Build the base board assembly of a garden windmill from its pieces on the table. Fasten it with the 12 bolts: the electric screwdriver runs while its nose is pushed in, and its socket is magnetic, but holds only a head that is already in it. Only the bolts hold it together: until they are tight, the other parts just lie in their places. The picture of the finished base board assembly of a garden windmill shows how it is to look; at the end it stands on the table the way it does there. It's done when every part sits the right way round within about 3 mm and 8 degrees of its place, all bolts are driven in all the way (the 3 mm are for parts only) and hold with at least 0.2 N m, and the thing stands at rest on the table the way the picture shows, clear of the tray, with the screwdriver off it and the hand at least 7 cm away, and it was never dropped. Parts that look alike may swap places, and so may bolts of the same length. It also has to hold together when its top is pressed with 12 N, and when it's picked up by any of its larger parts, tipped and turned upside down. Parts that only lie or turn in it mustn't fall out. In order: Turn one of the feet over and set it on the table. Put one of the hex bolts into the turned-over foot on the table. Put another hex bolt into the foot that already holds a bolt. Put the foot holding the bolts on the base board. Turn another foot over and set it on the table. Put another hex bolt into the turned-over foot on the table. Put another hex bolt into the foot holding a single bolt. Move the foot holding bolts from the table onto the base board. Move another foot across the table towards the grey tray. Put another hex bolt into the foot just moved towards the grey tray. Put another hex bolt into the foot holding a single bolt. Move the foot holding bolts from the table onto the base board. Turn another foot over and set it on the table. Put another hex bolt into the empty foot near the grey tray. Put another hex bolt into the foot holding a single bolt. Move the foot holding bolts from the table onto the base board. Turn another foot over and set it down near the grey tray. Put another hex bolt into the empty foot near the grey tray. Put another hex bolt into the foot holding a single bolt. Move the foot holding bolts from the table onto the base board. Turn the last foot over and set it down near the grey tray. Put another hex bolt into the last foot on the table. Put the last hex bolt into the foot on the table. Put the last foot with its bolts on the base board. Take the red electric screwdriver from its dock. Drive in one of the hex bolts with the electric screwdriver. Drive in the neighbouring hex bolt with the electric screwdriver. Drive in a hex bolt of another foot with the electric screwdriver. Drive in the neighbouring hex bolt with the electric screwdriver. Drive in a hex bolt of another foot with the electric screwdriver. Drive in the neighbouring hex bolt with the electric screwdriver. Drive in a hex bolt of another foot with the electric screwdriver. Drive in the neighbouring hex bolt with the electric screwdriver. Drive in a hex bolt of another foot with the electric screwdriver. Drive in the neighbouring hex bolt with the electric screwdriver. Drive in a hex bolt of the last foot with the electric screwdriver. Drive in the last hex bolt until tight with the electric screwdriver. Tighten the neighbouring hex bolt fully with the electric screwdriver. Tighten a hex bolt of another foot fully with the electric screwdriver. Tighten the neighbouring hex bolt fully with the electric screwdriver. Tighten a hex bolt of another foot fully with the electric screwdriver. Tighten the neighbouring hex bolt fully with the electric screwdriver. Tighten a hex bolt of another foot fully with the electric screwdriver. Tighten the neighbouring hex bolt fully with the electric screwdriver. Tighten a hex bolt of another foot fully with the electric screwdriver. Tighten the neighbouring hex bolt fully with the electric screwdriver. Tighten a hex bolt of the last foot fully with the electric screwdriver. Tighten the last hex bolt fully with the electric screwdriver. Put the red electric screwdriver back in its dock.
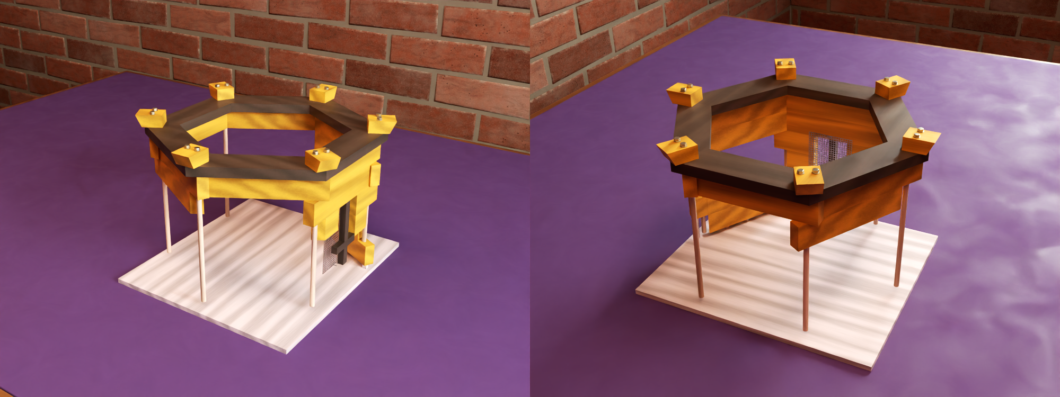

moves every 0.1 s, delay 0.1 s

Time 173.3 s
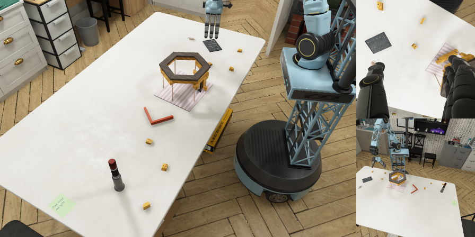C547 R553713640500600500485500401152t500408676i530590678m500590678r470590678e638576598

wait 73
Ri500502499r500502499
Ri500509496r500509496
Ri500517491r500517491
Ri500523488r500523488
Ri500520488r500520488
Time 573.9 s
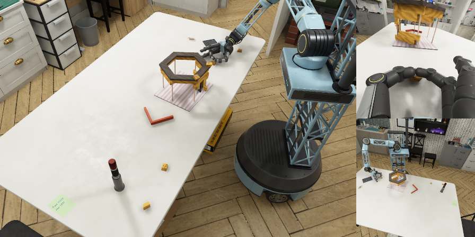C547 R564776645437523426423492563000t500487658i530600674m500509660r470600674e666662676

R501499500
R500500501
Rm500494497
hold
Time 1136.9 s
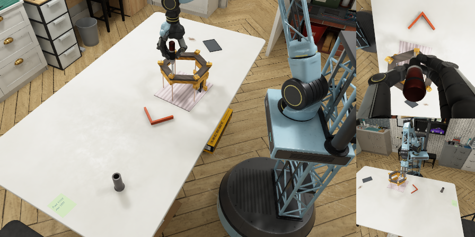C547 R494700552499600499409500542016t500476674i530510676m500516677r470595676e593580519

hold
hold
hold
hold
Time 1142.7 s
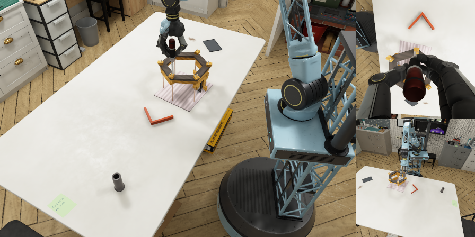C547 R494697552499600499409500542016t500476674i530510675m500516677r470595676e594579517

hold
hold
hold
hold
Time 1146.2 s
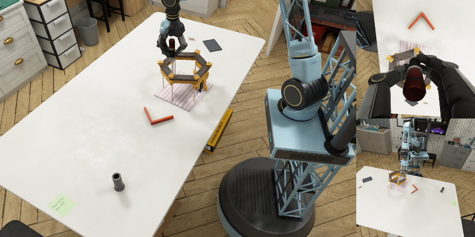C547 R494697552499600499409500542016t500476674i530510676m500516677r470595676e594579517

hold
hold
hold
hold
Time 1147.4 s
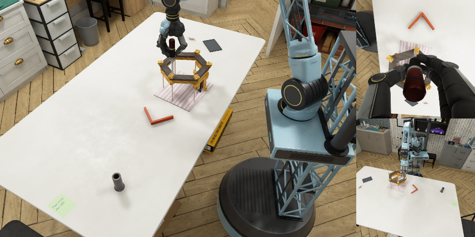C547 R494697552499600499409500542016t500476674i530510675m500516677r470595676e594579517

hold
hold
hold
hold
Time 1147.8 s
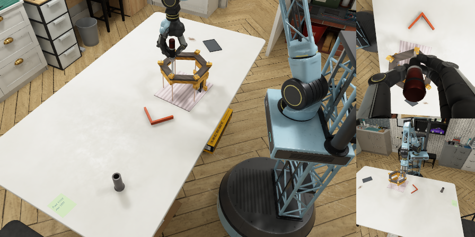C547 R494697552499600499409500542016t500476674i530510675m500516677r470595676e594579517

hold
hold
hold
hold
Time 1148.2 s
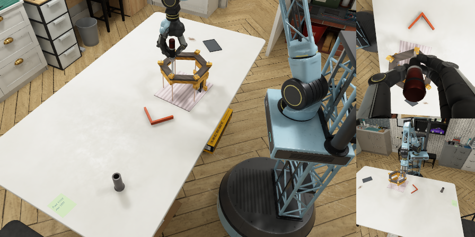C547 R494697552499600499409500542016t500476674i530510675m500516677r470595676e594579517

hold
hold
hold
hold
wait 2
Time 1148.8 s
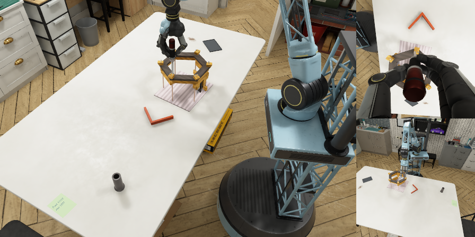C547 R494697552499600499409500542016t500476674i530510675m500516677r470595676e594579517

hold
hold
hold
hold
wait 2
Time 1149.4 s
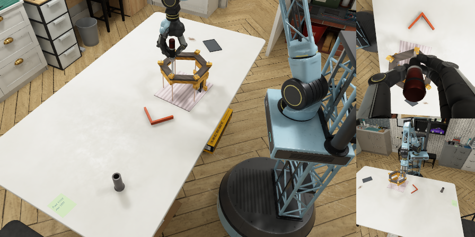C547 R494697552499600499409500542016t500476674i530510675m500516677r470595676e594579517

hold
hold
hold
hold
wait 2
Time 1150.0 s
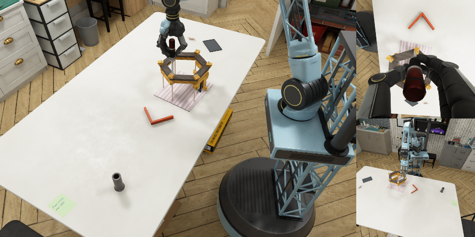C547 R494697552499600499409500542016t500476674i530510675m500516677r470595676e594579517

hold
hold
hold
hold
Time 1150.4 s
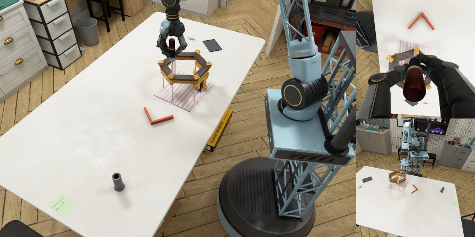C547 R494697552499600499409500542016t500476674i530510675m500516677r470595676e594579517

hold
hold
hold
hold
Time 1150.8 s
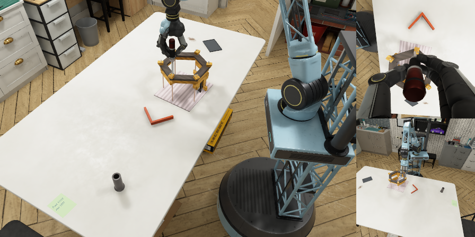C547 R494697552499600499409500542016t500476674i530510675m500516677r470595676e594579517

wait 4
Ri500489495
hold
hold
hold
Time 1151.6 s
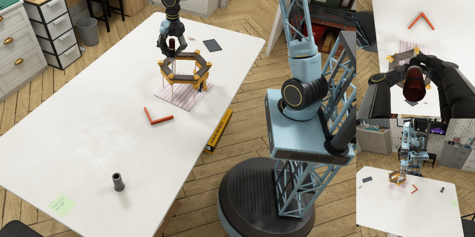C547 R494697552499600499409500542016t500476674i530510675m500516677r470595676e594579517

hold
hold
hold
hold
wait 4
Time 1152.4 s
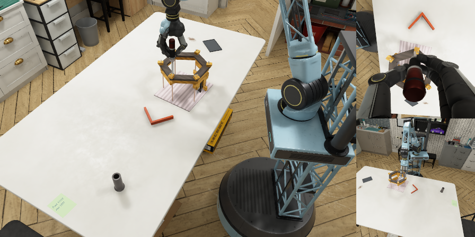C547 R494697552499600499409500542016t500476674i530510675m500516677r470595676e594579517

hold
hold
hold
hold
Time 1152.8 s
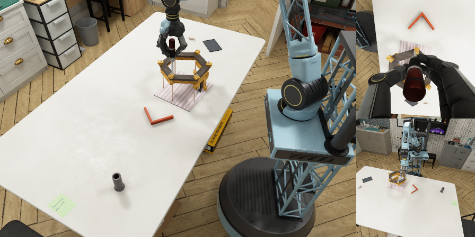C547 R494697552499600499409500542016t500476674i530510675m500516677r470595676e594579517

hold
hold
hold
hold
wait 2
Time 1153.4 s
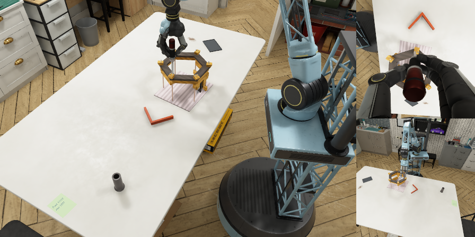C547 R494697552499600499409500542016t500476674i530510675m500516677r470595676e594579517

hold
hold
hold
hold
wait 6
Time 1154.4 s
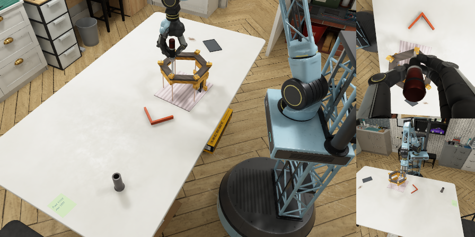C547 R494697552499600499409500542016t500476674i530510675m500516677r470595676e594579517

hold
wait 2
R500500500
R500501500
R500501500
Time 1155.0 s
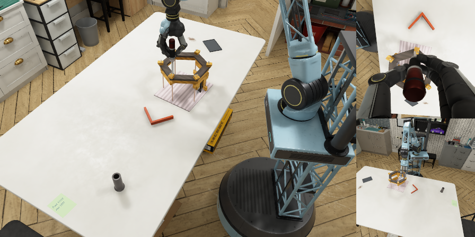C547 R494697552499600499409500542016t500476674i530510675m500516677r470595676e594580517

R500501500
R500501499
hold
R500500499
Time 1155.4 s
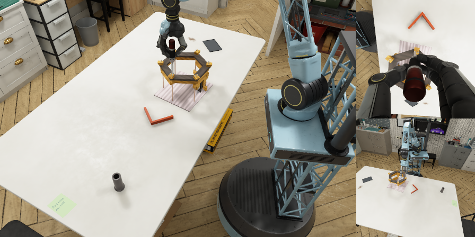C547 R494698552499600499409500542016t500476674i530510675m500516677r470595676e593580517

R500500500
hold
hold
R500499500
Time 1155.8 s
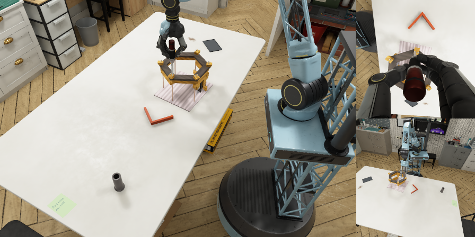C547 R494698552499600499409500542016t500476674i530510675m500516677r470595676e593580518

hold
hold
hold
hold
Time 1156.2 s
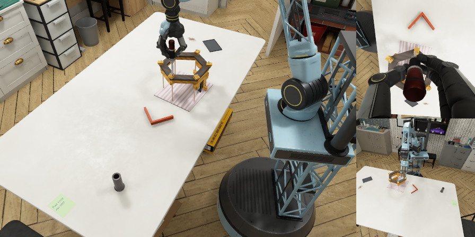C547 R494698552499600499409500542016t500476674i530510675m500516677r470595676e593580518

hold
hold
hold
hold
hold
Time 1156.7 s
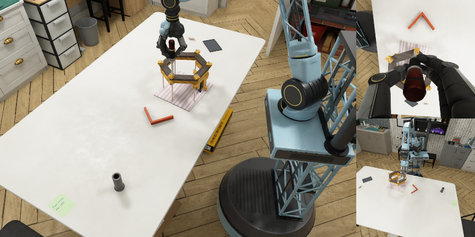C547 R494698552499600499409500542016t500476674i530510675m500516677r470595676e593580518

hold
hold
hold
hold
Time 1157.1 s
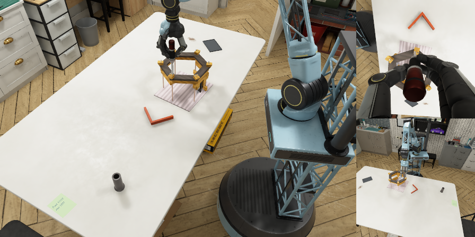C547 R494698552499600499409500542016t500476674i530510675m500516677r470595676e593580518

hold
hold
hold
hold
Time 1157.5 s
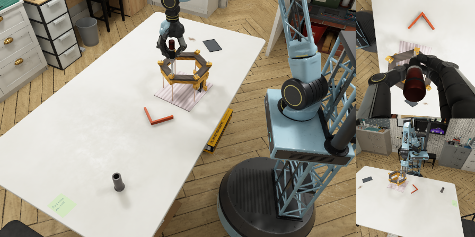C547 R494698552499600499409500542016t500476674i530510675m500516677r470595676e593580518

hold
hold
hold
hold
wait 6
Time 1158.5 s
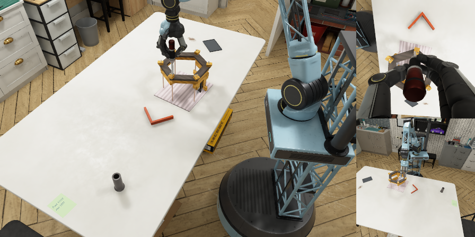C547 R494698552499600499409500542016t500476674i530510675m500516677r470595676e593580518

hold
hold
hold
hold
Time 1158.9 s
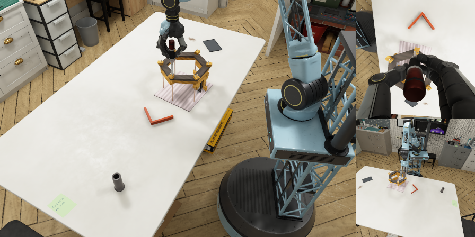C547 R494698552499600499409500542016t500476674i530510675m500516677r470595676e593580518

hold
hold
hold
hold
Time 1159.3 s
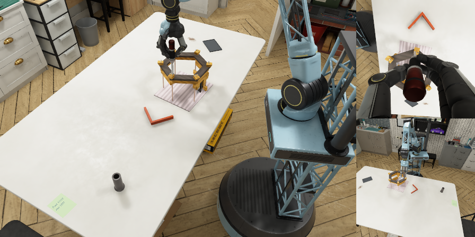C547 R494698552499600499409500542016t500476674i530510675m500516677r470595676e593580518

hold
hold
R500500500
R500501500
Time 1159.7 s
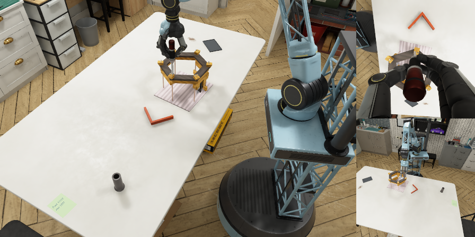C547 R494698552499600499409500542016t500476674i530510675m500516677r470595676e593580518

hold
R500500499
hold
R500500499
